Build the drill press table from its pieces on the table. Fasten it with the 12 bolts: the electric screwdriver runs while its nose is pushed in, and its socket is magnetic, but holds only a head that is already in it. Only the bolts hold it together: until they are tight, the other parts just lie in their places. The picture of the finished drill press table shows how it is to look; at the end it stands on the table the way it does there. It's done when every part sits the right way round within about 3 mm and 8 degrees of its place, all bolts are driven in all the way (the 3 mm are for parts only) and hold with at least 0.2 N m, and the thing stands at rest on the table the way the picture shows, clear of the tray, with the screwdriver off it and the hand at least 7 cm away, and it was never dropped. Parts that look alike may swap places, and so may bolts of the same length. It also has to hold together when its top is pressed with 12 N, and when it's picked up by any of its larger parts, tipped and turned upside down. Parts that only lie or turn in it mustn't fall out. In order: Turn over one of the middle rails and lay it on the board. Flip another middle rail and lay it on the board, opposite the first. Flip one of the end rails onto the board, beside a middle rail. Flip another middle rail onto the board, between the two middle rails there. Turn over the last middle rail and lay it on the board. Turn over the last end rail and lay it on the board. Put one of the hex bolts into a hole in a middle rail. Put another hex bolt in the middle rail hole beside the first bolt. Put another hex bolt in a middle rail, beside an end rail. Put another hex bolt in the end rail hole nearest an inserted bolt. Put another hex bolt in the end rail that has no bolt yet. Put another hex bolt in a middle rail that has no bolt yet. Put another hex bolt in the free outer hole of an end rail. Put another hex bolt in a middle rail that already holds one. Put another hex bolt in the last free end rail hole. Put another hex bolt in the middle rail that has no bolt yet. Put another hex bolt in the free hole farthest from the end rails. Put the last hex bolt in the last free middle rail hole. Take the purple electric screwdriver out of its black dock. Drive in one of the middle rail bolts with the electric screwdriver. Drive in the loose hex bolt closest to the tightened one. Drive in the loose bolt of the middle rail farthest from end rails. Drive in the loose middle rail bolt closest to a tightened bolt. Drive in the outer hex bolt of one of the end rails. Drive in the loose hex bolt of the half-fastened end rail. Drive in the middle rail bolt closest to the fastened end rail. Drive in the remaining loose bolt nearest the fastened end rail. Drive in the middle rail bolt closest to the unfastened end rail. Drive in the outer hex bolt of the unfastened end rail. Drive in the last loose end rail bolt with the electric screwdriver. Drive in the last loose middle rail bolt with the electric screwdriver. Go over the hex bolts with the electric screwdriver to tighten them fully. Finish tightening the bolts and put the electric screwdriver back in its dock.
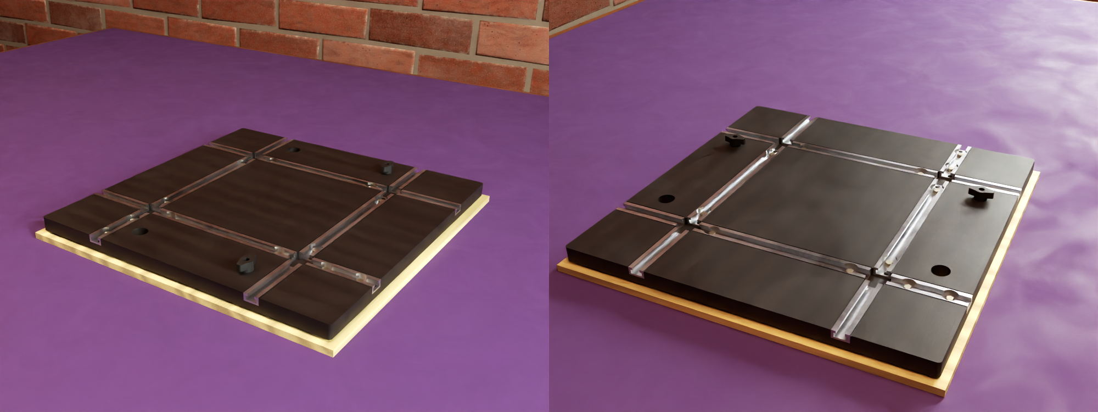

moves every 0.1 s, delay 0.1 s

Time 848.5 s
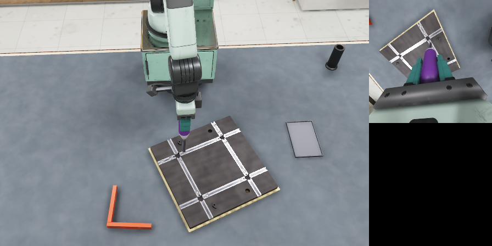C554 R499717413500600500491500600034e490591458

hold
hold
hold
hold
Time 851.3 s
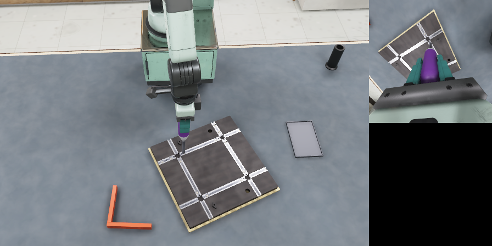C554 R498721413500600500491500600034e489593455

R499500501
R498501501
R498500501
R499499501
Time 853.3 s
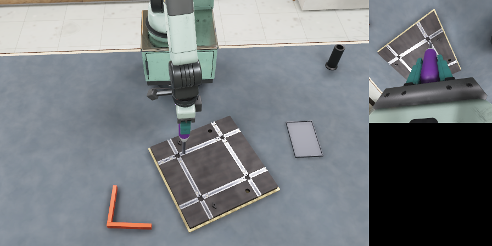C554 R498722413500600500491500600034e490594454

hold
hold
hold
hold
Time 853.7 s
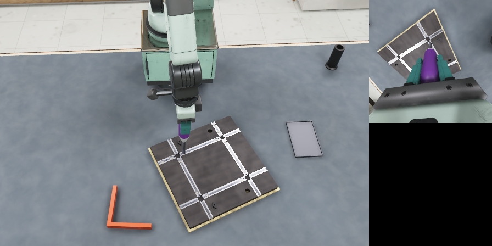C554 R498722413500600500491500600034e490594454

hold
hold
hold
hold
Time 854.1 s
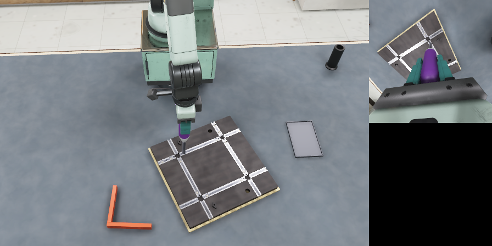C554 R499722413500600500491500600034e490594454

hold
R500503501
hold
R500503500
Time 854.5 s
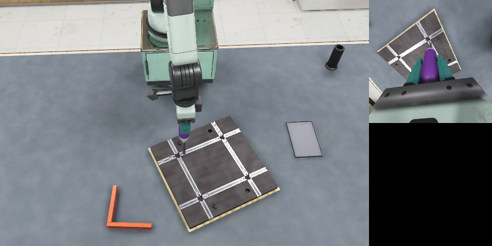C554 R498722413500600500491500600034e490594454

R500503500
R500504501
hold
hold
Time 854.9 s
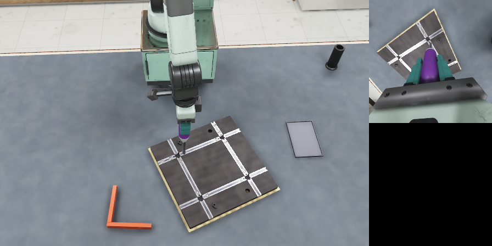C554 R498723413500600500491500600034e490594454

R500504501
hold
hold
hold
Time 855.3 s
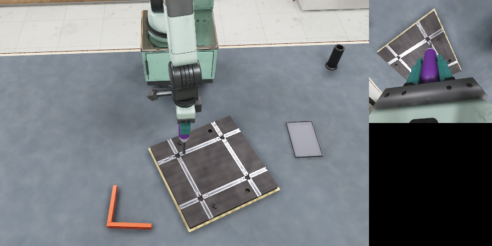C554 R498723413500600500491500600034e490594453

R500504501
hold
hold
hold
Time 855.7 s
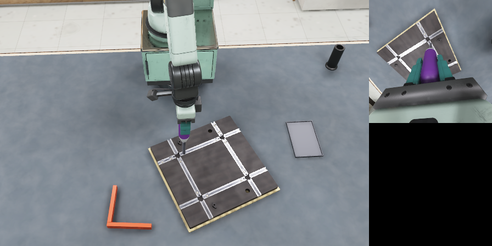C554 R498723413500600500490500600034e490594453

hold
hold
hold
R500503501
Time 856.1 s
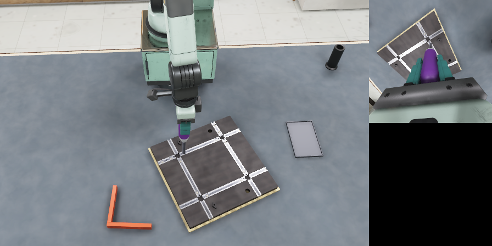C554 R498723413500600500491500600034e490594453

R500501501
R500499501
R500499501
R500500501
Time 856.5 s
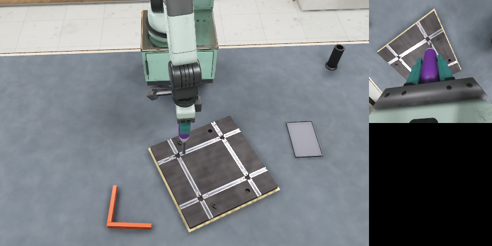C554 R498722413500600500491500600034e490594454

R500502501
R500504500
R500506500
R500505500
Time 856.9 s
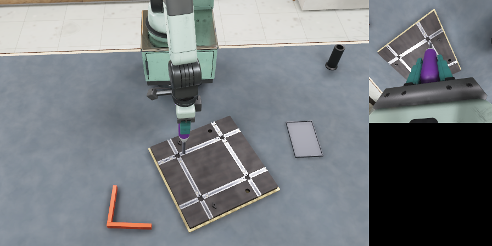C554 R498723413500600500491500600034e490594453

R500504500
hold
hold
hold
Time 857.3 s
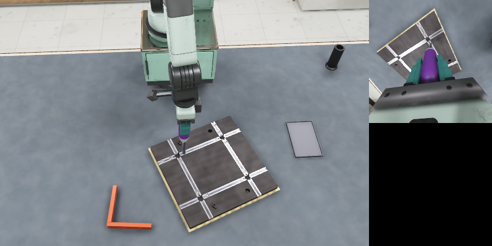C554 R498723413500600500491500600034e490594453

hold
hold
hold
hold
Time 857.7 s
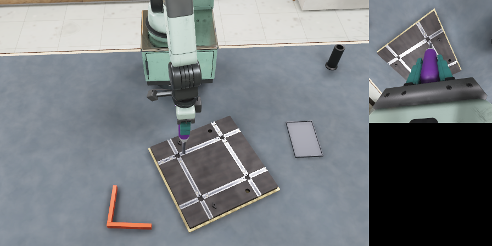C554 R498723413500600500491500600034e490594453

R500501501
R500496501
R503490502
R508482504
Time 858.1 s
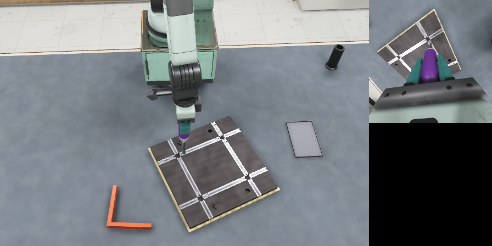C554 R498722413500600500491500600034e490593455

R517477508
R531483514
R541491518
R543495520
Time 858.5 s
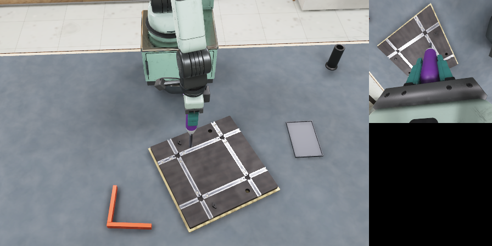C554 R509714417500600500491500600034e495589463

R539499519
R532502515
R525504511
R515504506
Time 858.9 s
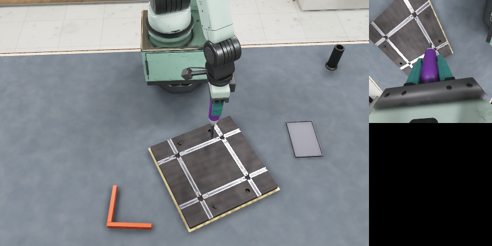C554 R525715425500600500491500600034e502589465

R508503503
R503501501
hold
hold
